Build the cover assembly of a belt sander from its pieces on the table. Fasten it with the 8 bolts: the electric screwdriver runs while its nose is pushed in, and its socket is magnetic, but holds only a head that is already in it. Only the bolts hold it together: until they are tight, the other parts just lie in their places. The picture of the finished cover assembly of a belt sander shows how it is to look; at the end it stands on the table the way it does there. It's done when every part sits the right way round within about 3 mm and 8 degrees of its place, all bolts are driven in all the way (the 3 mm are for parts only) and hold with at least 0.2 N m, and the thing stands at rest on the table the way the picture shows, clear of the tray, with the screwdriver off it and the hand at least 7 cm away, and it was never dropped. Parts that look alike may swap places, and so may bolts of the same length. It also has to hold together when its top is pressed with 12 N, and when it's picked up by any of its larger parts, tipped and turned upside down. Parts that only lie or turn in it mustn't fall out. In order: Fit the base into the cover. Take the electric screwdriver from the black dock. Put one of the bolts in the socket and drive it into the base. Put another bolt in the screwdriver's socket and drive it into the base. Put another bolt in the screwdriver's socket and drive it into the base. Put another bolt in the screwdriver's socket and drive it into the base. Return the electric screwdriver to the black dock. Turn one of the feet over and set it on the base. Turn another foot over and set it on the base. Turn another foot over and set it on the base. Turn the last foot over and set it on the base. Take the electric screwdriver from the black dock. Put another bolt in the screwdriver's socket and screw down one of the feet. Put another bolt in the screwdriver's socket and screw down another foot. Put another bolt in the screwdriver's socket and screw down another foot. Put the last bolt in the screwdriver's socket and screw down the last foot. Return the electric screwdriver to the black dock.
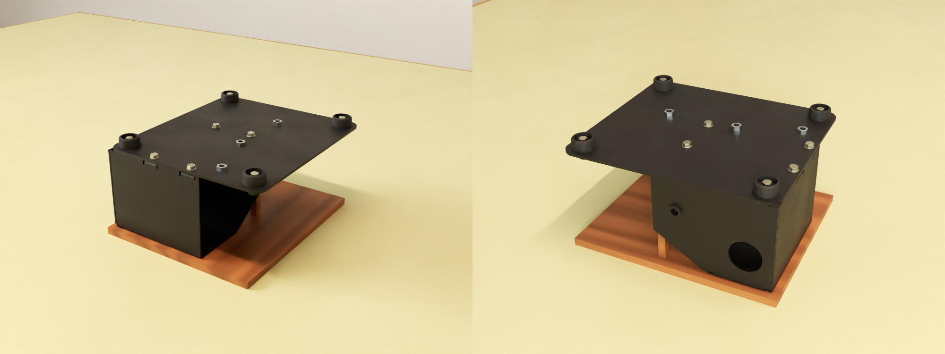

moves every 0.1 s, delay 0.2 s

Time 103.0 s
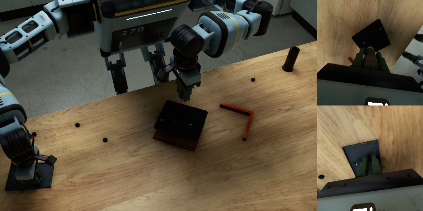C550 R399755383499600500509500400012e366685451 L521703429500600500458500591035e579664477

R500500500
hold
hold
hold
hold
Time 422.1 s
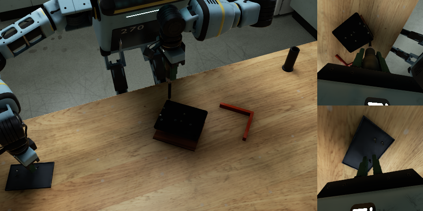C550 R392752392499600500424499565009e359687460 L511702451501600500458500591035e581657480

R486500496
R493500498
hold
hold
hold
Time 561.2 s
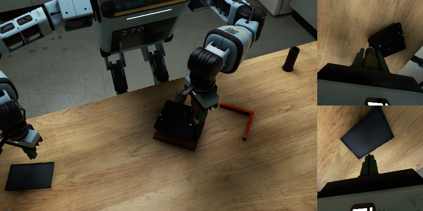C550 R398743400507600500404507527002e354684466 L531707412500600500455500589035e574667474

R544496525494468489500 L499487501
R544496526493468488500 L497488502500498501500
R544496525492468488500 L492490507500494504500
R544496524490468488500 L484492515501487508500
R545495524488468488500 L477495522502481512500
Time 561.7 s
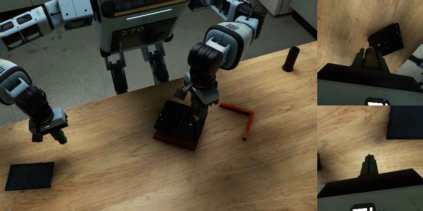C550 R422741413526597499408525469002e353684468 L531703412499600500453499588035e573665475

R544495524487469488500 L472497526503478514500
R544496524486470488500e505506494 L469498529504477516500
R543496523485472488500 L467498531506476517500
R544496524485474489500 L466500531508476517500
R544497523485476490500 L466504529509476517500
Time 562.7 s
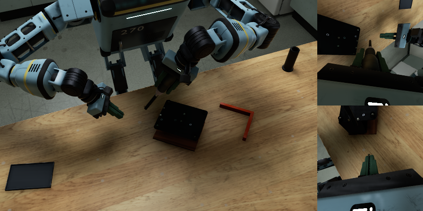C550 R469737436562578499494504400002e362697460 L503705438449586500417450525035e589682482

R503503500 L490510499505493506500
L494506500
L497503500500499501500
R499500500500500500500 L499500500
L500499500500500500500
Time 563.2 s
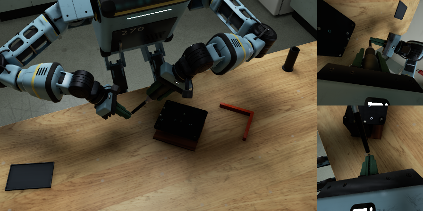C550 R474740437564577500500500400002e364700458 L496713438436577501423436501035e589692484

hold
hold
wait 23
L500500500
L499501500
L498502500
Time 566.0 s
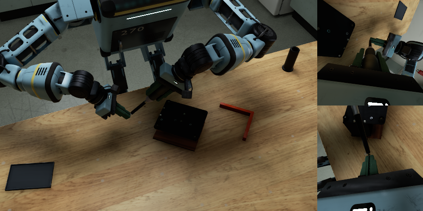C550 R474740437564577500500500400002e364700458 L496714438435576500424435501035e589692484

L498502500
L498502500494507500500
L499502500487516500500
L499501500483520500500
L499500499482521500500
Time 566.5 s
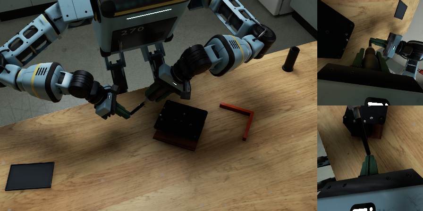C550 R474740437564577500500500400002e364700458 L495715438435576500424436506035e589693483

L499500499482521500500
L498500500482521500500
L499500501482521500500
L500500501482521500500
L500500501483520500500
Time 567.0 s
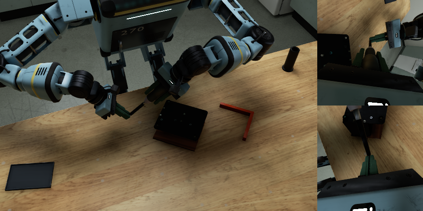C550 R473740437564577500500500400002e364700458 L494715437436577501436446555035e588695483

L500501500483521500500
L499501500482521500500
L499501500482521500500
L499500500483521499500
L499500500483521499500
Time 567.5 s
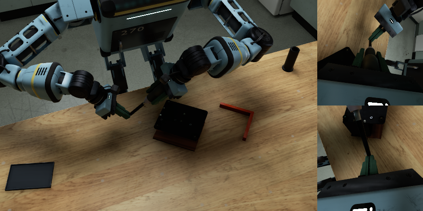C550 R473740437564577500500500400001e364700458 L494715438436577500465471589035e587697483

L499501500482521500500
L499501500482521500500
L499501500482521500500
L499500500482521500500
L499500500483521500500
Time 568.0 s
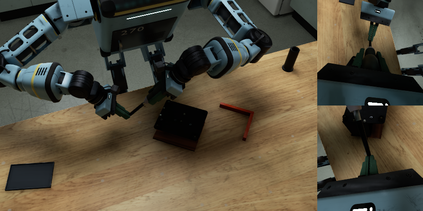C550 R473740437564577500500500400002e364700458 L494716438436577500504504600035e587698483

L499500500483520499500
L499501500488513500500
hold
L499501500500501500500
hold
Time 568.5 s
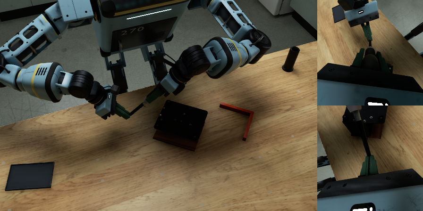C550 R473740437564577500500500400001e364700458 L494716438436577500538532587035e586699483

Le497507500
hold
hold
L500500500
hold
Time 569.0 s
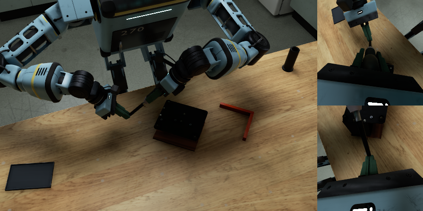C550 R473740437564577500500500400001e364700458 L494716438436577500539533586035e585701483

R501499500
hold
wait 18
R501500500500500500515
R501500500500500500511 L500499500
R499497500 L502496500
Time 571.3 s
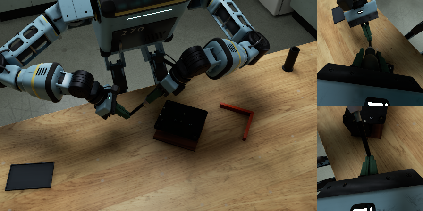C550 R474740437564577500500500400001e364700458 L494716438436577500539532586035e585701483

R495493500 L505492500
R490488500 L510487500501498498500
R487482500 L513480500505493494500
R488480500 L517476501509488490500
R493483501 L526476502511484486500
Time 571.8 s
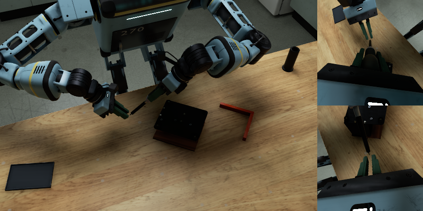C550 R472738437564577500500500400011e362697459 L496714438436577500538532587035e587699483

R497489501 L535479502512481484500
R500495500 L541485503512479483500
L545489503511477482500
L546490504509476481500
L546491504507475481500e513465511
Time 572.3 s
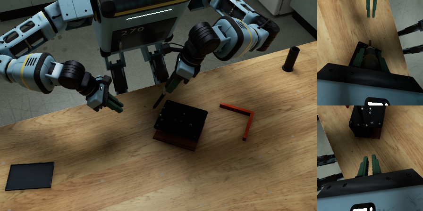C550 R468730438564577500500500400011e360693460 L512702438460592500513506599035e590682482

L545493503505476482500e513460514
L541496502503479484500e511465514
Re499500500 L532503502502483487500e507477511
L521510501501488491500e505488507
L509510500500494496500e502493504
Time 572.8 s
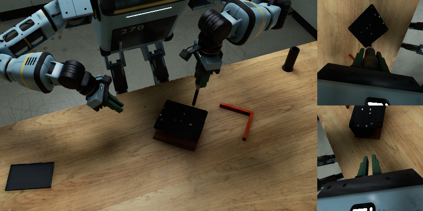C550 R468729437564577500500500400011e360691461 L536698439493600500469498595035e597664488

L502507500
hold
hold
hold
hold
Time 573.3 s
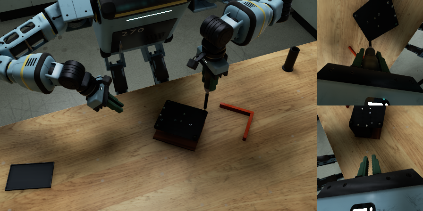C550 R468729438564577500500500400011e360693460 L542702439501600500458500591035e598661490

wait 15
L499500499
L499501498
L500502498
L500502499
L500501500
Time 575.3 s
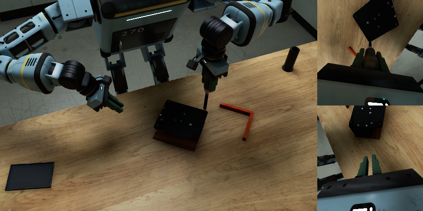C550 R468730438564577500500500400011e360693460 L542703439501600500458500591035e598661490

L500501500
L500502500
L500502500
L500501500
L499501500
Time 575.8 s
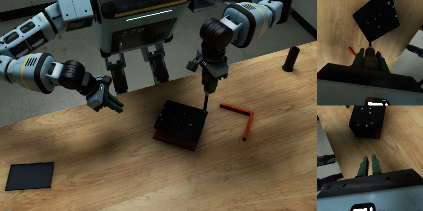C550 R468730438564577500500500400011e360693460 L542704439501600500458500591035e598662490

L499502500
L500499500
hold
hold
hold
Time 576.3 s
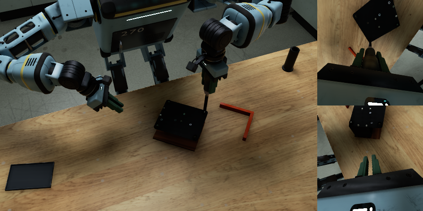C550 R468730438564577500500500400011e360693460 L542705439501600500458500591035e598662490

hold
hold
hold
L499500500
hold
hold
L500500500
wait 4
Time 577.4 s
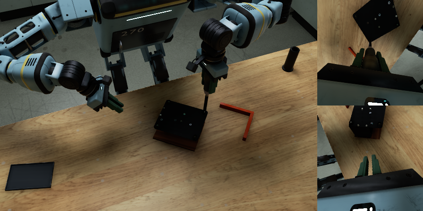C550 R468730438564577500500500400011e360693460 L542705439501600500458500591035e598662490

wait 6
L500499501
hold
L500500500
L500501500
hold
hold
hold
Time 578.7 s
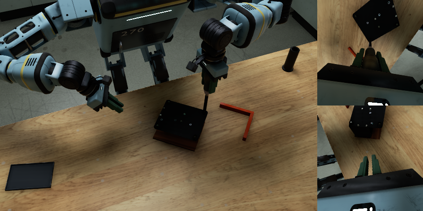C550 R468730438564577500500500400011e360693460 L542705439501600500458500591035e598662490

hold
hold
hold
hold
hold
hold
hold
hold
hold
L500499500
L499498500
L499499500
L500501500
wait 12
L500499499
L500498499
L500499500
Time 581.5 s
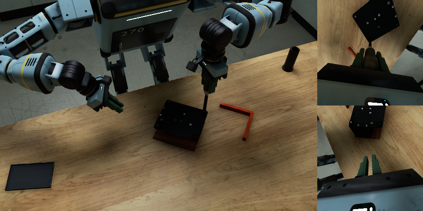C550 R468730438564577500500500400011e360693460 L542705439500600500458500591035e598662490

L500501500
hold
hold
hold
hold
